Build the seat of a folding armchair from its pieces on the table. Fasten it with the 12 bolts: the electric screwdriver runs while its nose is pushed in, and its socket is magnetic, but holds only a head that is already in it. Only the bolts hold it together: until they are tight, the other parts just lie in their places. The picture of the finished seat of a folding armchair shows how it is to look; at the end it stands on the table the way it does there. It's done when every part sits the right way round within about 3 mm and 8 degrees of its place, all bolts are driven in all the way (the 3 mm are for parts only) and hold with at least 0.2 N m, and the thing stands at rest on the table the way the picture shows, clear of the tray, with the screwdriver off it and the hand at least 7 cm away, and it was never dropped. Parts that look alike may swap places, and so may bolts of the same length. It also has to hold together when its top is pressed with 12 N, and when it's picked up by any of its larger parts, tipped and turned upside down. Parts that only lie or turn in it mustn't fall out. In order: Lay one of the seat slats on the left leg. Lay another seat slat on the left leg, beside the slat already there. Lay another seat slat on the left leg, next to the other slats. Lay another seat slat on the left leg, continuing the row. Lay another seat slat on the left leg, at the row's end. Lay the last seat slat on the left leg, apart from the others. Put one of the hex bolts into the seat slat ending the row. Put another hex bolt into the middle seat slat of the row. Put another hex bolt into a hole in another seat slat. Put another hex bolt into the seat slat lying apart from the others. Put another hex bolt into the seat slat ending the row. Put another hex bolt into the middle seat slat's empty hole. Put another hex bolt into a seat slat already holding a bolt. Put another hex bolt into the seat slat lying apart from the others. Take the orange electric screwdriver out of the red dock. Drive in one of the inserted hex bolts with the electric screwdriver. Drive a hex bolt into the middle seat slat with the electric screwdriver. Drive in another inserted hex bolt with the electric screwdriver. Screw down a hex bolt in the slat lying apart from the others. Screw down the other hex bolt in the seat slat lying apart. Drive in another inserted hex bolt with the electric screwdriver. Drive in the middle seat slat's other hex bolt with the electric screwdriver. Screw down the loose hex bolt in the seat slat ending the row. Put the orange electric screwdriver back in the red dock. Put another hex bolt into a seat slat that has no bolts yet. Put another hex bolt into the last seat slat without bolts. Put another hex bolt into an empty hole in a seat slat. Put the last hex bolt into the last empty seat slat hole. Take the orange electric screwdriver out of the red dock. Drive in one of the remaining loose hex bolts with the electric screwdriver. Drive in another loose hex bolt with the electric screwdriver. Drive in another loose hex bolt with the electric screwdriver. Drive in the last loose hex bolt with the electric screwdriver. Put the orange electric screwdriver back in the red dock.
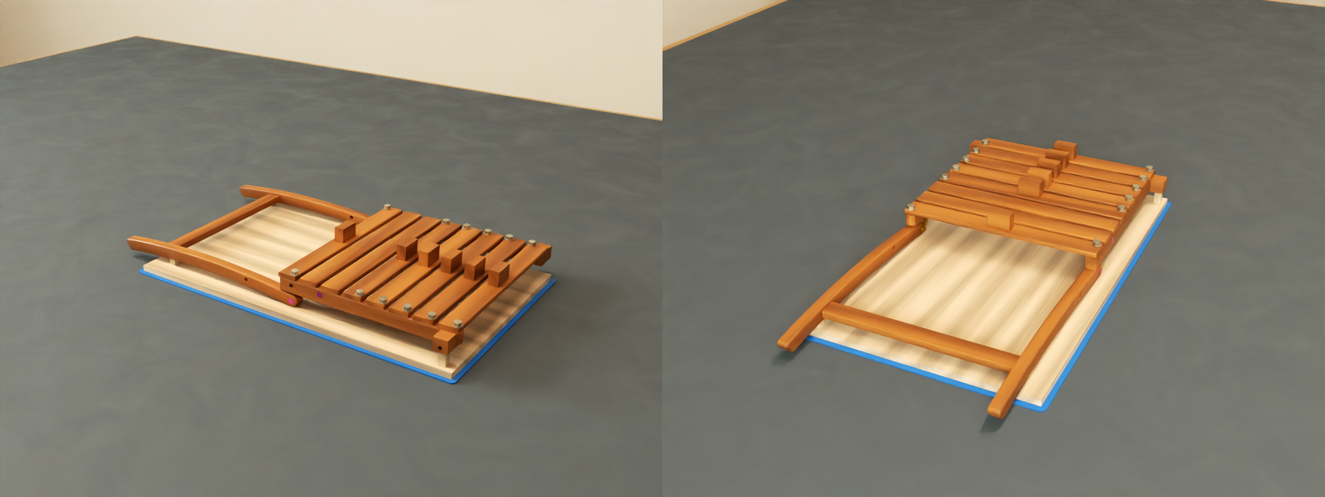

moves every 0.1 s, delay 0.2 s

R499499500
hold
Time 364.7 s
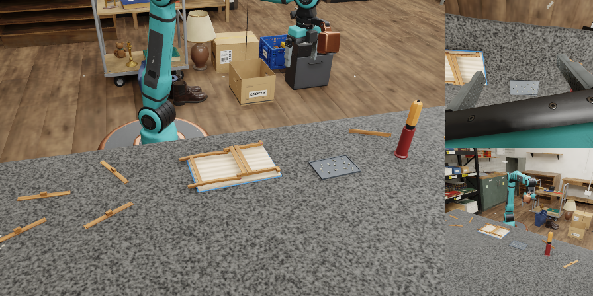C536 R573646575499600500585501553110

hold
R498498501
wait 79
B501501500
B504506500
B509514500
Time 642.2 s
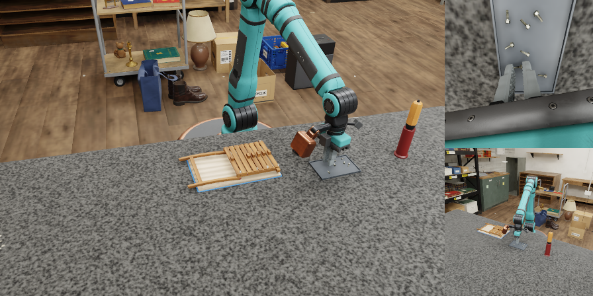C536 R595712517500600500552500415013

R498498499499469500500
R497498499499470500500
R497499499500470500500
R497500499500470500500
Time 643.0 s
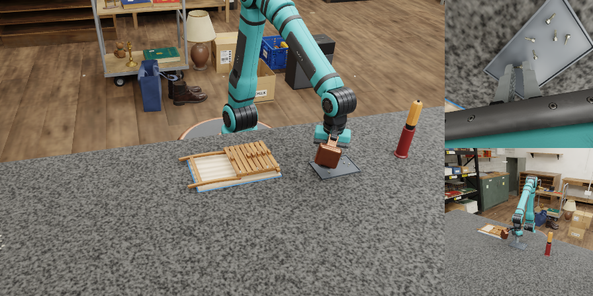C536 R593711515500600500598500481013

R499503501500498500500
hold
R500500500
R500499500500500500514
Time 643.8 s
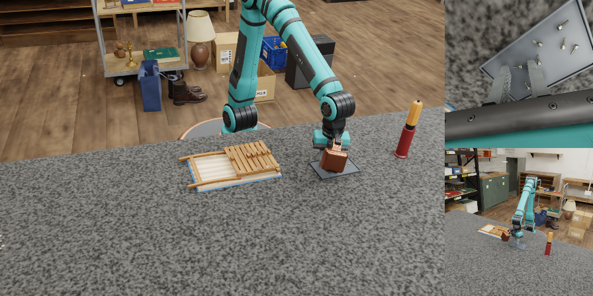C536 R593714515500600500599500490021

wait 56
R500497501
R500492501499502500500
R500485501498508500500
R500483501497516501503
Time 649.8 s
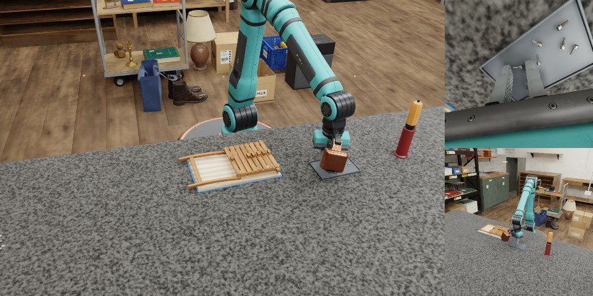C536 R593713515500600499599500489021

R500486501495525501500
R501490500494531502495
R501493500493533503500
R501494500493534504500
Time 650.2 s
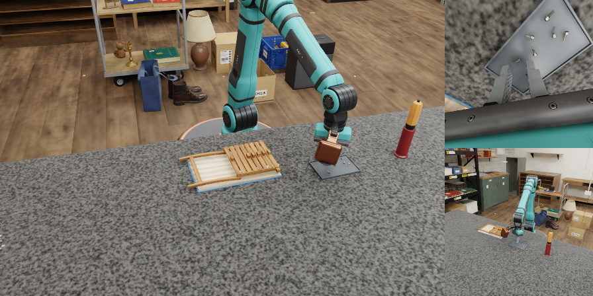C536 R593709515498600495594500467022

R500495500494534505500
R499495500495534505500
R499495500496534506500
R499495501496534506496
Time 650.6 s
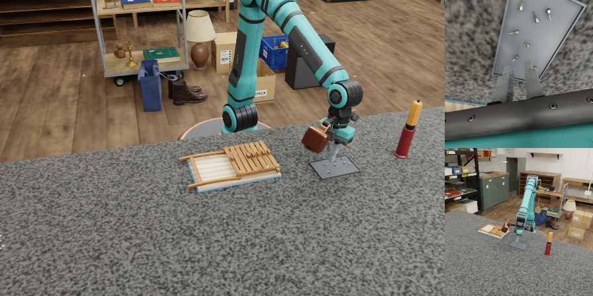C536 R593707515488599489567500425017

R499494502497534507500
R500494503498534507500
R500495503499534508500
R500497502499531507500
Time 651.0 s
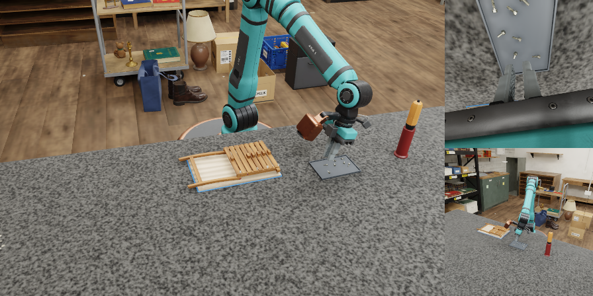C536 R593705515475597492527500404013

R500501503500525506500
R500503502500517504503
hold
R499500501501503500495
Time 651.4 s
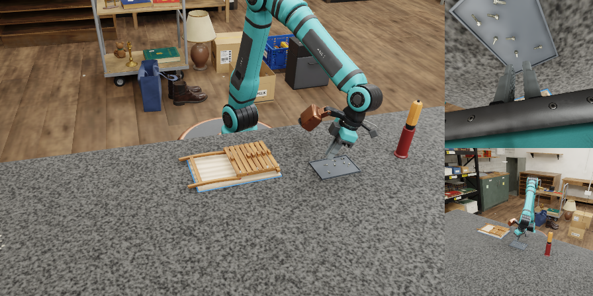C536 R594705516467594501496499400013

R499499501501500500500
hold
hold
R500499501
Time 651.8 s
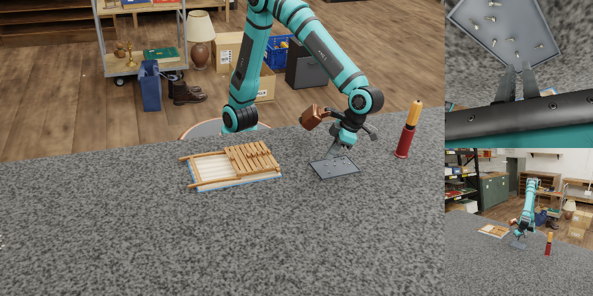C536 R593705516465594503491500400011

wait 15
R499500501500500501500
R499502501500500507500
R499504501501501515500
R499506500502501520500
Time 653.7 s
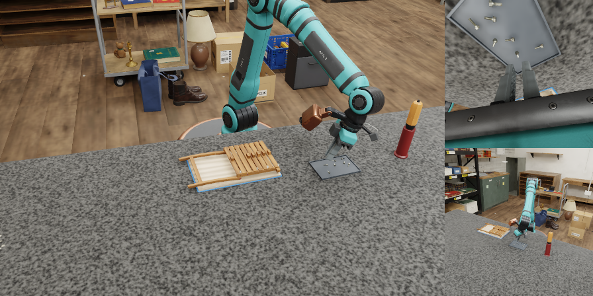C536 R593706516463593503491500400011

R498506500502501521500
R498506501502500521500
R498506502502500521500
R498507501502501522500
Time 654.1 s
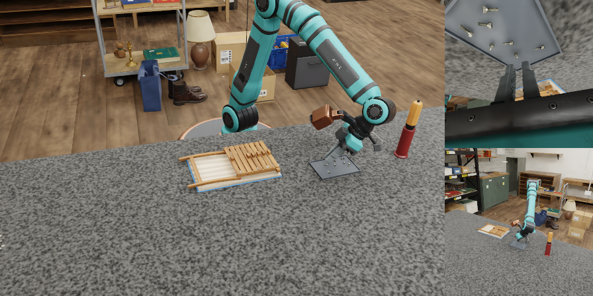C536 R593708516440580506490500400011

R498507501502501520500
R499506501501501514500
R499504501
R499503500
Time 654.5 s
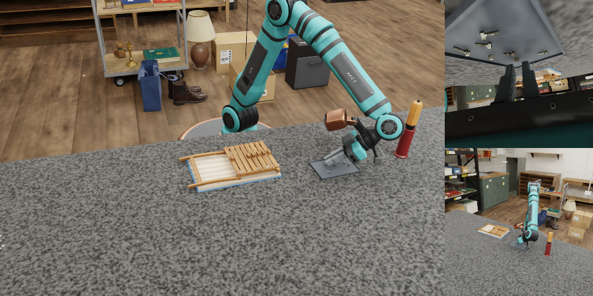C536 R593711516422563508489500401011

R499502500
hold
hold
R500499501500500500488
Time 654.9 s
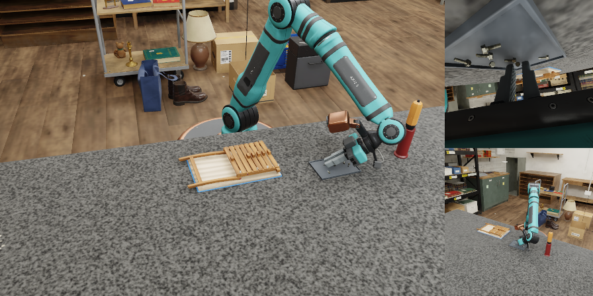C536 R593712516421561508489499401011

hold
hold
R499499500
hold
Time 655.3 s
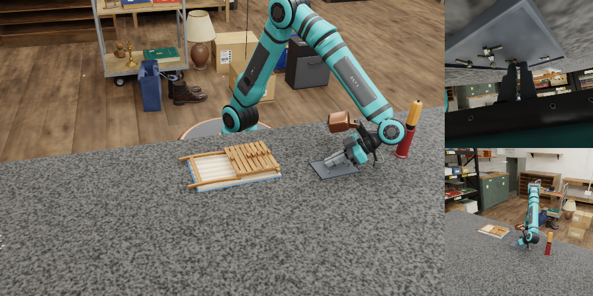C536 R593712516421561508489500401006

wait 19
R497490502500501498500
R493476504500503496500
R481472510498509489500
R468478517496516481500
R457488522494522475500
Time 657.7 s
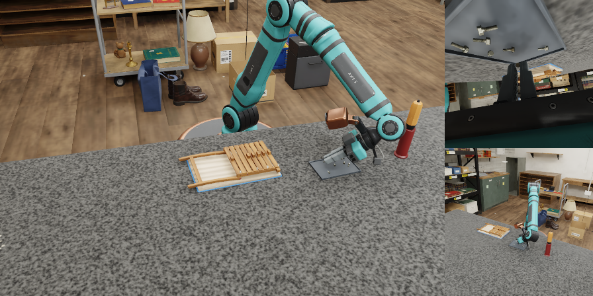C536 R590706517426566511485500401006

R454494524492524473500
R455497523489524474500
R457497521487524475500
R458495520485524476500
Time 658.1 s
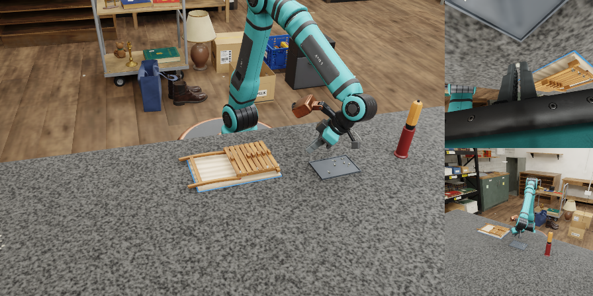C536 R576704525452585521460500408006

R458494519484524478500
R457494519482524479500
R455493517480524481500
R454492516478524483500
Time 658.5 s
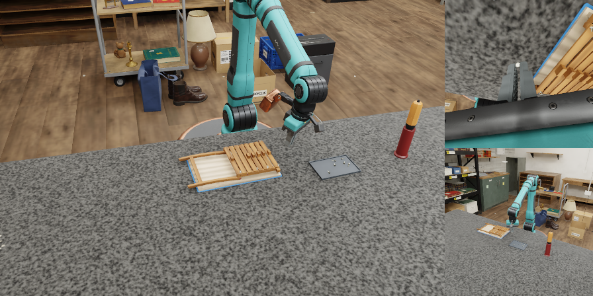C536 R558703533490599510430500428006

R453491515477524485500
R452492515476524486500
R450493515475524488500
R458502513479520492500
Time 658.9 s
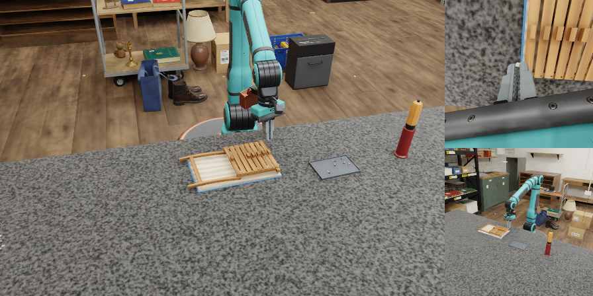C536 R540700539511597480411500454006

R471512509485513496500
R485515504492507499500
R494509501
hold
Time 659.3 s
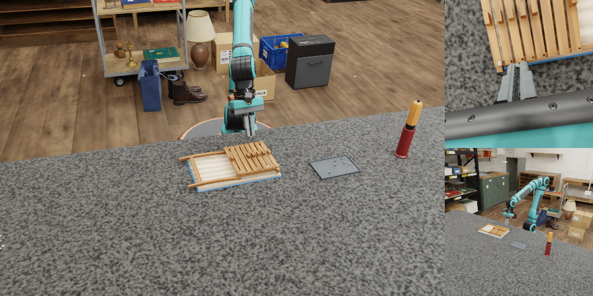C536 R529703542512589457404500472006

hold
hold
hold
hold
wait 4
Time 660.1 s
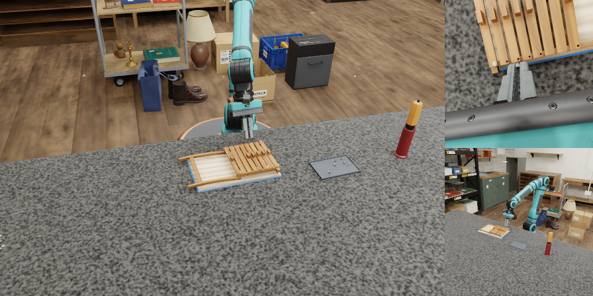C536 R528704542511589457404499473006

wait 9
R500500499
R500503496
R501504494
R501504495
R500502497
R500501498
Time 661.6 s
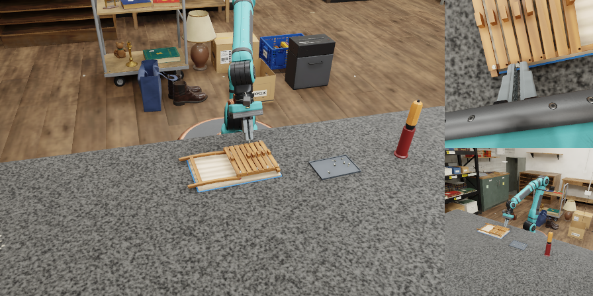C536 R529705541511589457404499473006

hold
R500500501
hold
R499500502
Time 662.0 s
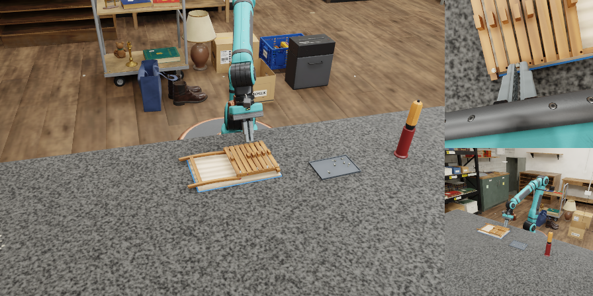C536 R529706540511589457404499473006

hold
R499500500
R500500500
R501501500
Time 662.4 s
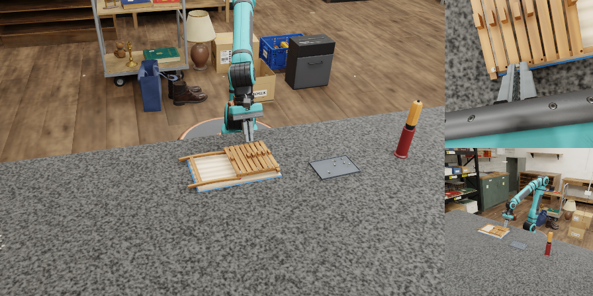C536 R528706540511589457404499473006

R501501501
hold
R499500501
hold
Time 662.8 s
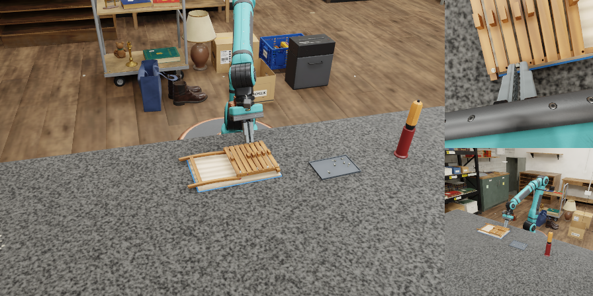C536 R529707540511589457404499473006

hold
hold
hold
hold
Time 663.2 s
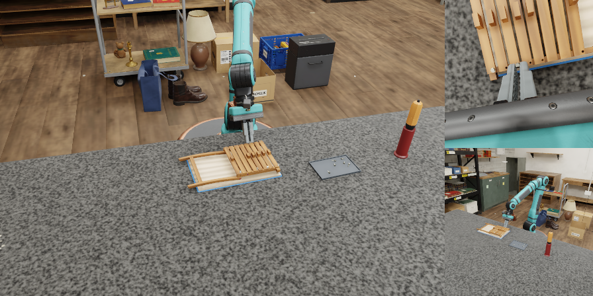C536 R529707540512589457404499473006

hold
hold
R500500501
R500500502
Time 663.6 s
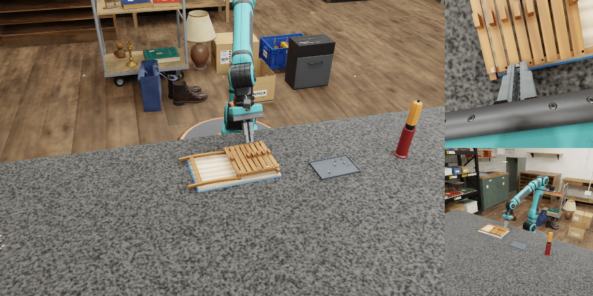C536 R529707540511589457404499473006

hold
hold
R500501500
hold
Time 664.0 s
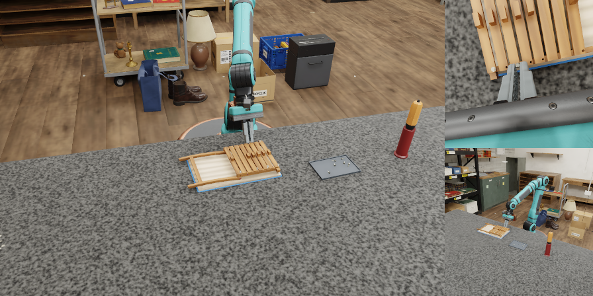C536 R529707540511589456404499473006

R501500500
R500500501
hold
R499500502
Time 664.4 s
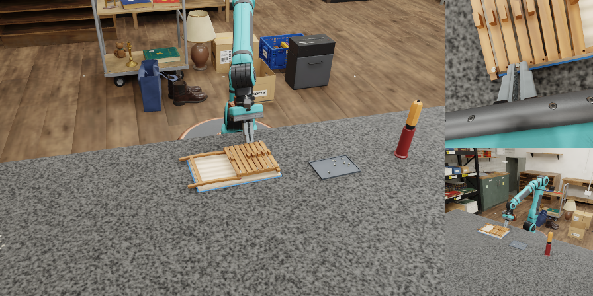C536 R529707540511589457404499473006

hold
R499500501
hold
hold
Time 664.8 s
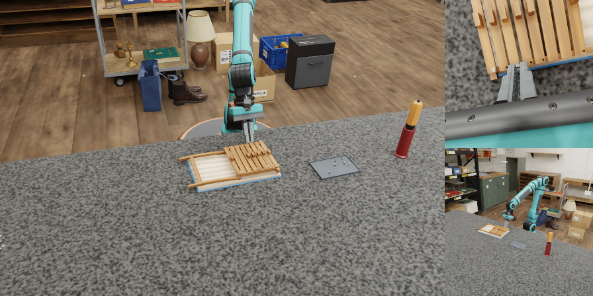C536 R529707540512589456404499473006

hold
hold
hold
hold
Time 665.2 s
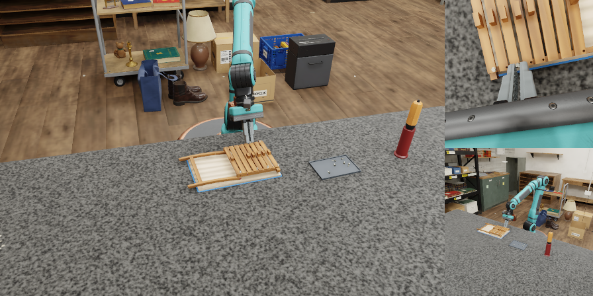C536 R529707540512589456404499473006

hold
hold
hold
hold
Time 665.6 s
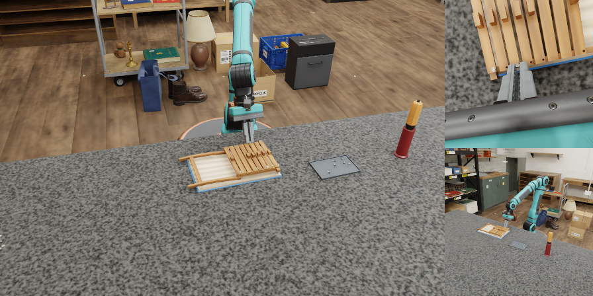C536 R529707540512589456404499473006

hold
hold
hold
hold
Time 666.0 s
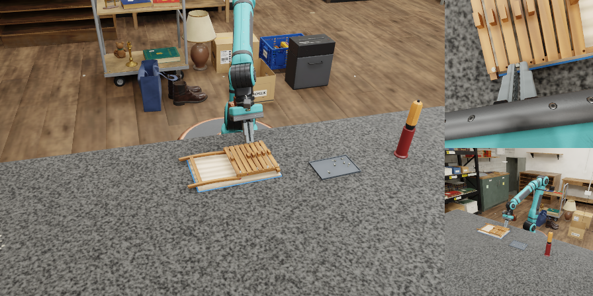C536 R529707540512589456404499473006

hold
hold
hold
hold
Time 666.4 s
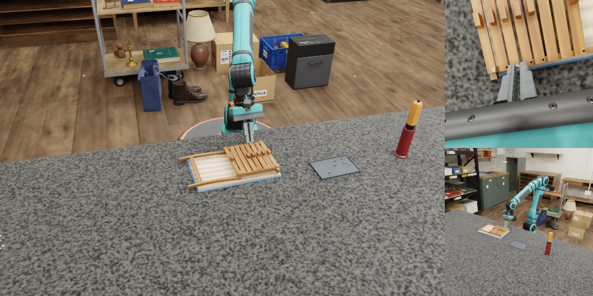C536 R529707540512589456404499473006

hold
hold
hold
hold
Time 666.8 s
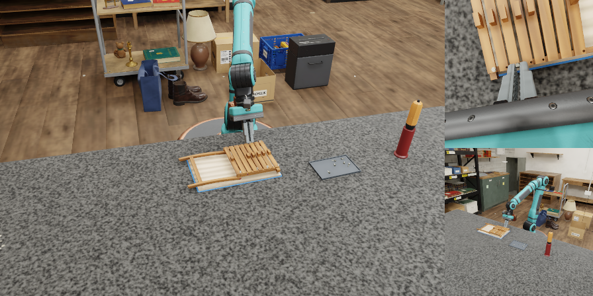C536 R529707540512589456404499473006

hold
hold
hold
hold
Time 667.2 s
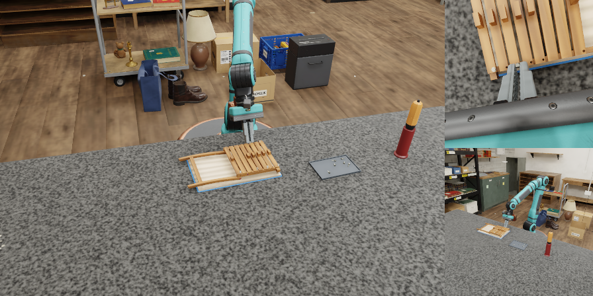C536 R529707540512589456404499473006

hold
hold
hold
hold
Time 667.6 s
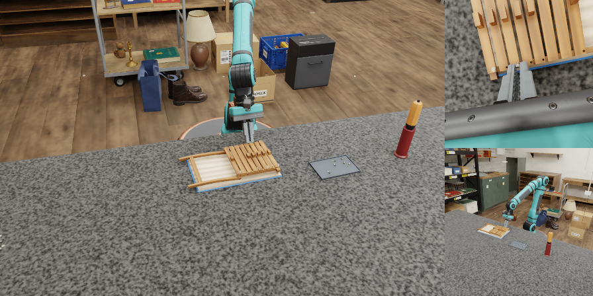C536 R529707540512589456404499473006

hold
hold
hold
hold
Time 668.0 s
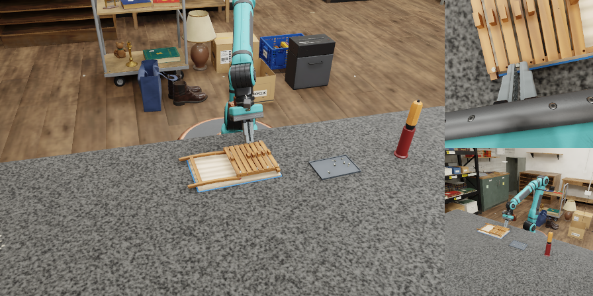C536 R529707540512589456404499473006

hold
hold
hold
hold
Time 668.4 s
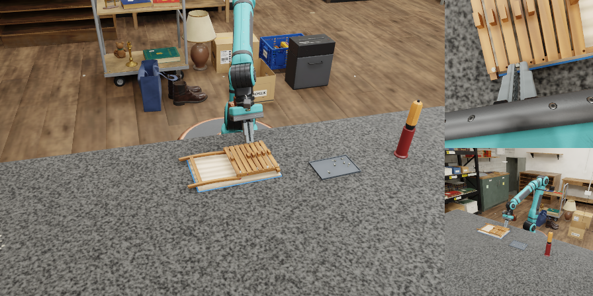C536 R529707540512589456404499473006

hold
hold
hold
hold
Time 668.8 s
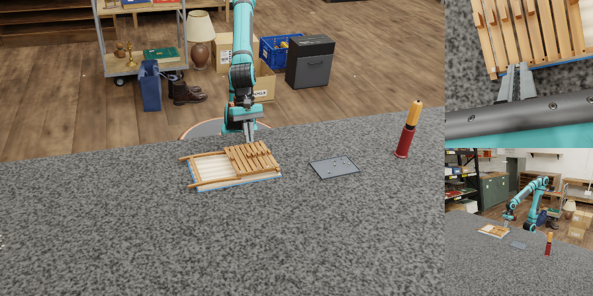C536 R529707540512589456404499473006

hold
hold
hold
hold
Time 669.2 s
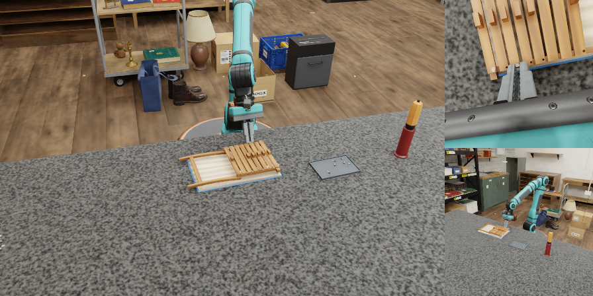C536 R529707540512589456404499473006

R499499501500500500515
R499499501500500500505
hold
hold
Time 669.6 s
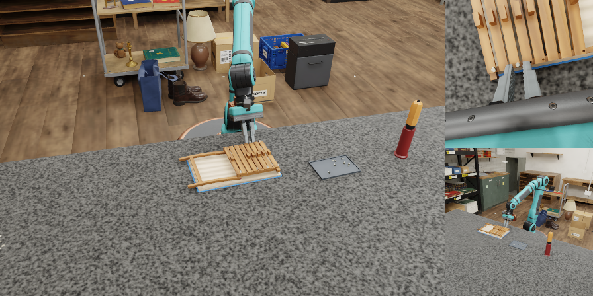C536 R529707540512589456404499473021

hold
R499497501
R502491503501498500500
R506480505502495500500
R519478502503487501505
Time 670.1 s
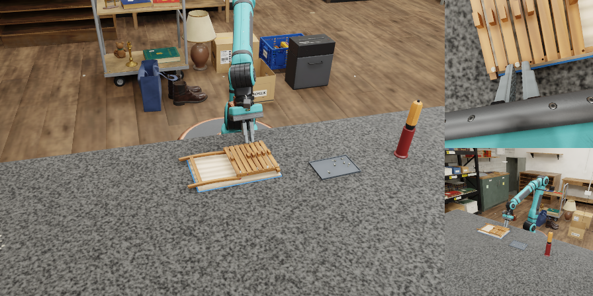C536 R529706541512589457404499472011

R537485493506477503500
R551496485508469505500
R557502481509465506500
R558504481508464506500
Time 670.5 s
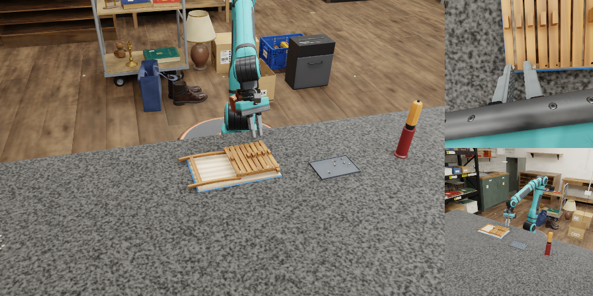C536 R540700539518593467414499449016

R559503482508464507500
R558503482507465508504
R558503482505465508500
R557504481504465509500
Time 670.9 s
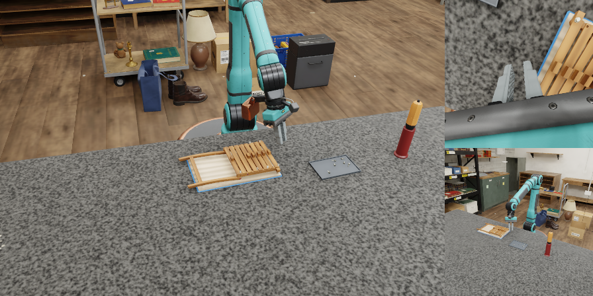C536 R562702531519597486446499416020

R557503480503465509500
R557503479502465510500
R557502479501465510500
R551504481500469509504
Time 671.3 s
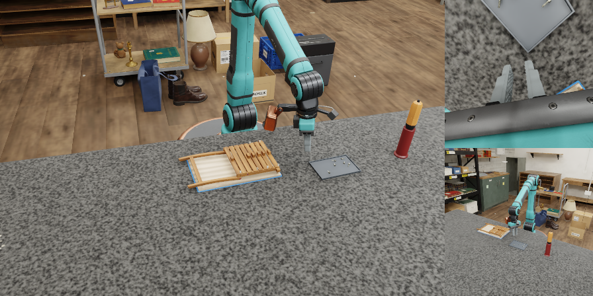C536 R583703523510599498489499401020

R539507485499475507500
R524508490499484504500
R511504496499492501497
R503501499
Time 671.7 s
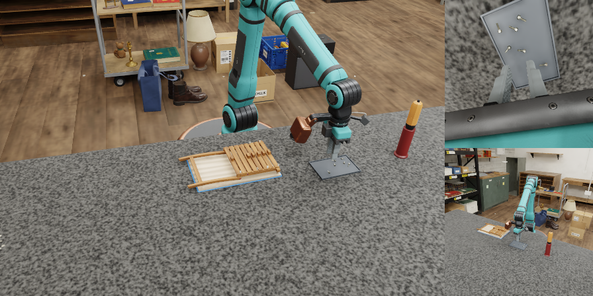C536 R599706517499600500523500403024

hold
hold
hold
hold
hold
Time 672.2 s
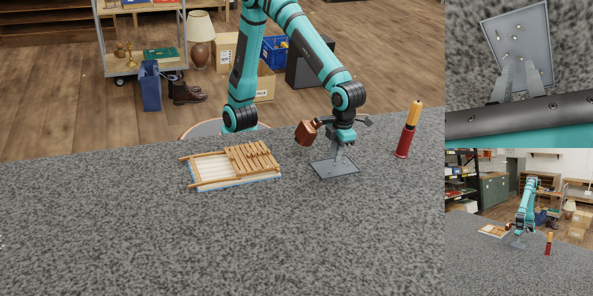C536 R600706516500600499525500403021

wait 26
R498505500
R497512500
R498518500
R499519501
R499513500
